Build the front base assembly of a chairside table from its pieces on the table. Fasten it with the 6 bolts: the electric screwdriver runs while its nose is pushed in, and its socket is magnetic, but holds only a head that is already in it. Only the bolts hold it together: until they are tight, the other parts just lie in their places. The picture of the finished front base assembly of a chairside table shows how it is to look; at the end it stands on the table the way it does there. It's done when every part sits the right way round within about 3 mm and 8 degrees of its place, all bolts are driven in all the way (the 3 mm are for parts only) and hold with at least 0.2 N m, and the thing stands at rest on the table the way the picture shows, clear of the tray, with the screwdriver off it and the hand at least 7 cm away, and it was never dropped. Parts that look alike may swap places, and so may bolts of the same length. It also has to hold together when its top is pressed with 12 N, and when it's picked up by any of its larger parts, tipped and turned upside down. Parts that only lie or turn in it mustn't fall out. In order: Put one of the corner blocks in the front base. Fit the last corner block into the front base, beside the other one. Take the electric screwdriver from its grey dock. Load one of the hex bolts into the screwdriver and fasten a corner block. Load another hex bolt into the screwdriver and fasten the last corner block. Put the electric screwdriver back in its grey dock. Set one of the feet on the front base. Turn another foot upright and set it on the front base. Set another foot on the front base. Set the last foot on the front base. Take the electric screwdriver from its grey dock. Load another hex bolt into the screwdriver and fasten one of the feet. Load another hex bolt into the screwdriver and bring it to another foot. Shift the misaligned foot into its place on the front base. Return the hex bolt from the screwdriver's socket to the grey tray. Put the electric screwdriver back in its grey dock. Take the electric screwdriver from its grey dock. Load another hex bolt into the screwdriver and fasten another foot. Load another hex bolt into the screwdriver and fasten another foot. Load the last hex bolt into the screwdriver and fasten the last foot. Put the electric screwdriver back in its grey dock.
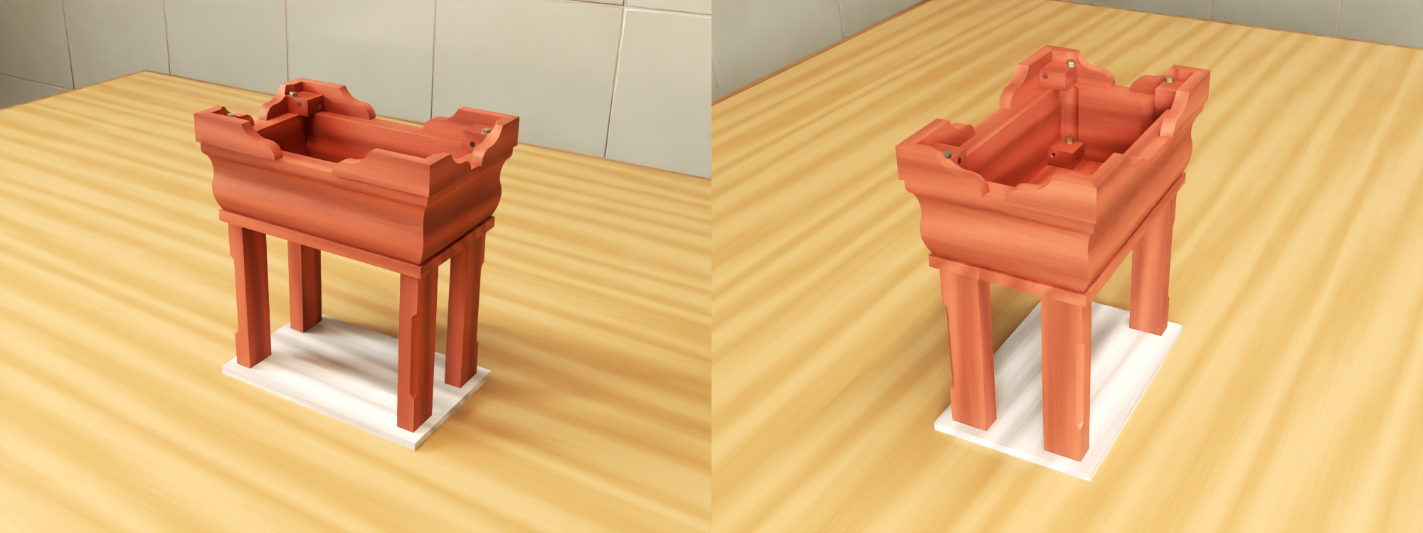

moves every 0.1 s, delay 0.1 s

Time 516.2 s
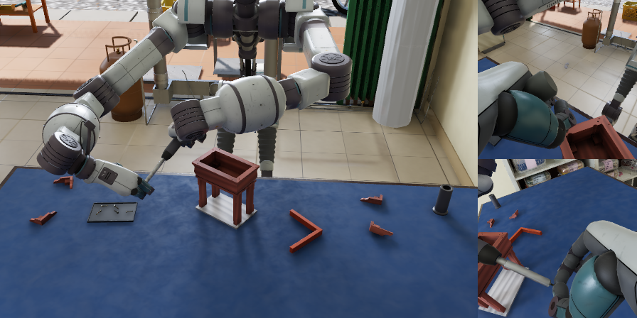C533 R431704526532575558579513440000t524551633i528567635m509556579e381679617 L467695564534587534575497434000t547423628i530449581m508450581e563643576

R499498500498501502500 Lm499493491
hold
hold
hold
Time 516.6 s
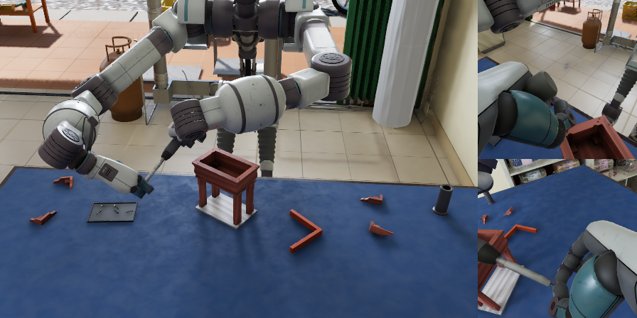C533 R430703526531576557579513440000t524551633i528567635m509556579e380679617 L467695564534588534575497434000t547423628i530449581m507450581e563643576

hold
hold
hold
Lm500493491
hold
hold
hold
Lm501494491
hold
hold
hold
hold
Lm500493491
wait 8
Lm499493491
hold
hold
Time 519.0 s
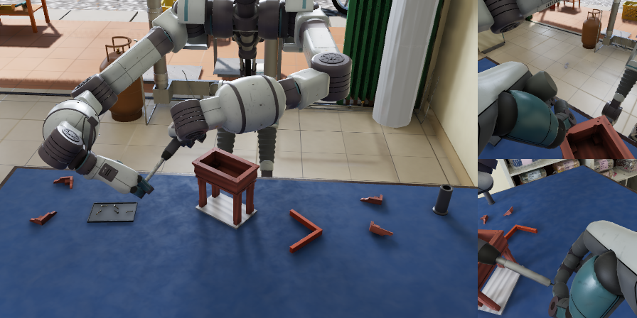C533 R430703526531576557579513440000t524551633i528567635m509556579e380679617 L467695564534588534575497434000t547423628i530449581m507450581e563643576

hold
hold
Lm500493491
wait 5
Lm501493491
hold
hold
hold
hold
Lm500493491
hold
hold
hold
hold
Rt503511492
R500501501t502510493i500496498
Rt501504497i500498499
Rt500499500i500500501 Lm499493491
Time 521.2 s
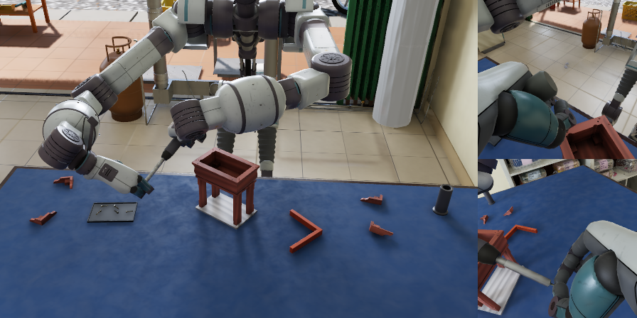C533 R430704526531576557579513440000t525551633i528567635m509556579e380679618 L467695564534587534575497434000t547423628i530449581m508450581e563643576

R500499500i500501500
Rt500499500
Rt500499500i500502500
Rt500497500i500502500 Lm500493491
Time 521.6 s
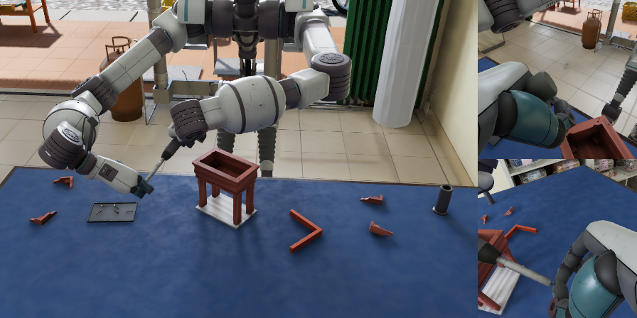C533 R430703526531576557579513440000t525550633i528568635m509556579e380679618 L467695564534587534575497434000t547423628i530449581m507450581e563643576

Rt500493500i499505500m500499502
Rt500493500i499506500m500499507
Rm500498509
Rm500499509
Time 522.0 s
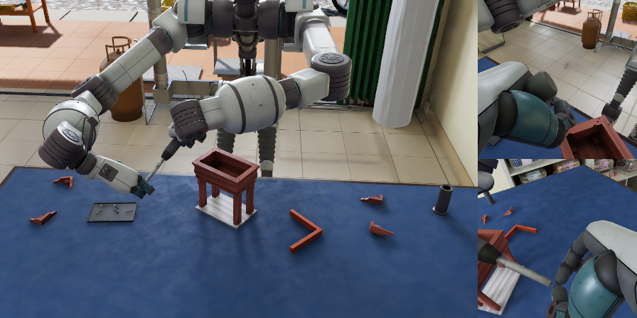C533 R430703526531576557579513440000t525544633i527573635m509554583e380679618 L467695564534587535575497434000t547423628i530449581m507450581e563643576

Rt500499500m500500507
hold
R499498498
R497495494m500501501 Lm501493491
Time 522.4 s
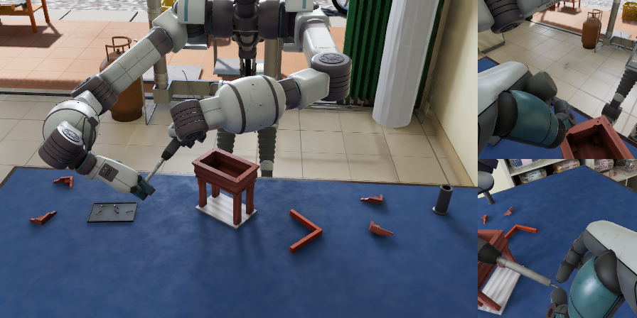C533 R430703526531576557579513440001t524542633i527575635m509554592e380679617 L467695564534587535575497434000t547423628i530449581m507450581e563643576

R495491491
R495490490m500500501
R496493493 L501492503501495501500
L503483508504487502500m500493491e525496502
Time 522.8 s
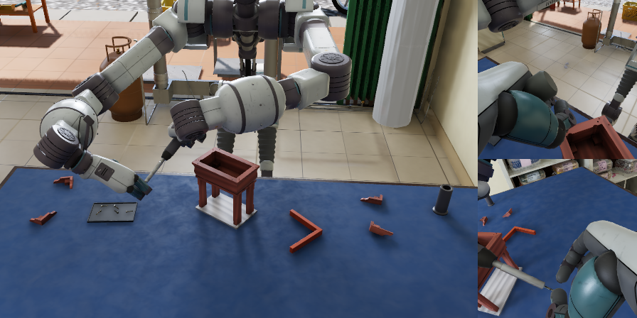C533 R428700522531576557579513440002t524542633i527575635m509554593e382675614 L467695564534587535575497434000t547423628i530449581m508450581e564643576

R498500509499501500500 L504476509507479502500
R497498522 L503474508510474503500
R492499535498503499500e464515536 L502476506513471503500e546507507
R490498543497504497500 L502478505516471503500
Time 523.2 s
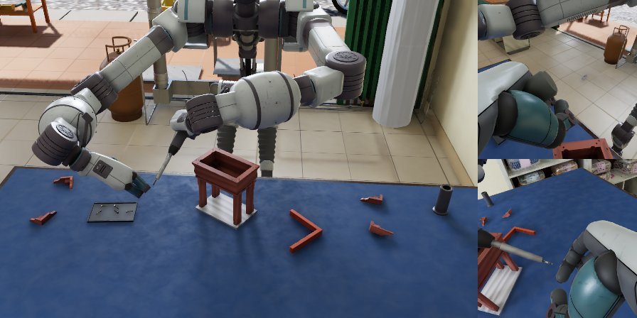C533 R427700527531577555578512439002t524542633i527575635m509554593e375678622 L467686568520583552591504459000t547423628i530449581m508450581e579643578

R489498550496505496500 L502480505518471504500e547526512
R490497553495506495500 L502481505519472505500e545541516
R491497554495506495500 L504484504520474505500m499493491e542547519
R491497554495506495500 L504484504521475505500e539547521
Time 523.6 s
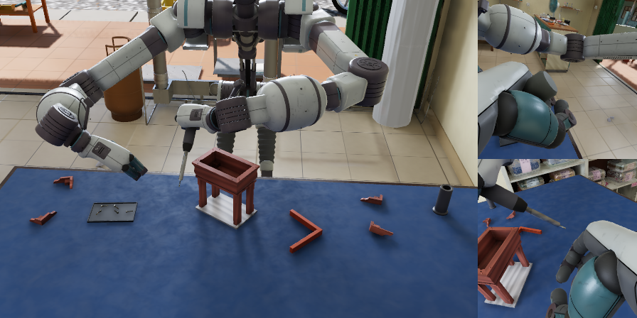C533 R424699547539579547573505432002t524542633i527575635m509554593e357683646 L466678571492567574599513499000t547423628i530449581m508450581e596656583

R491498552496506495500 L503485505523476506500e536550524
R490498550497505495500 L503485506524477507500e534546526
R492497544497504496500 L503484507525479508500m500493491e529546528
R494497537498503497500 L503484508525481509500e523552531
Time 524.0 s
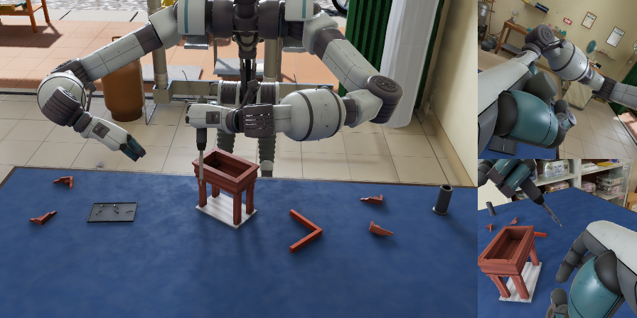C533 R421698567546580539568496427002t524542633i527575635m509554593e345680671 L466670574462540583592514535000t547423628i530449581m507450581e610674593

R496498529499502497500 L502485508526482510500e517555532
R496499523 L501484508526484510500e513552533
R498500515 L500481510526486511500e509548532
R499499507500500499500 L499478513525488512500e505542529
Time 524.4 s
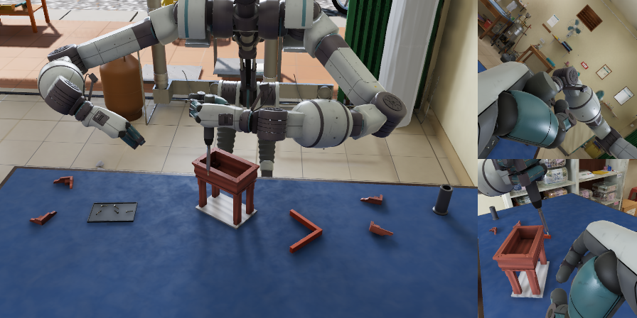C533 R419697578549580535566493425002t524542633i527575635m509554593e340674683 L465662577439504579579507561000t547423628i530449581m507450581e616695606

L498487512518492509500
L498499508509496505500
L498505504i502494490
Lm501493491
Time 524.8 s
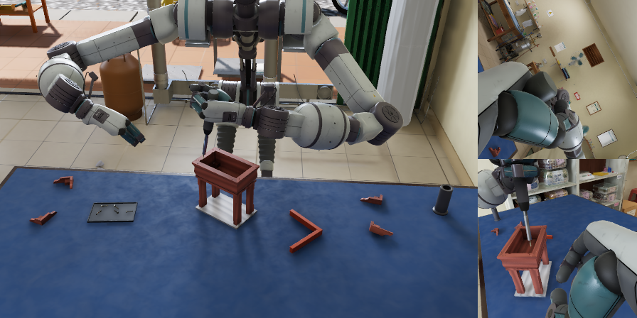C533 R419697579550579535566492425002t524542633i527575635m509554593e340674683 L464657581432481571572501569000t547423628i530449581m507450581e617704612

hold
hold
Li501493491
L500500500m500493492
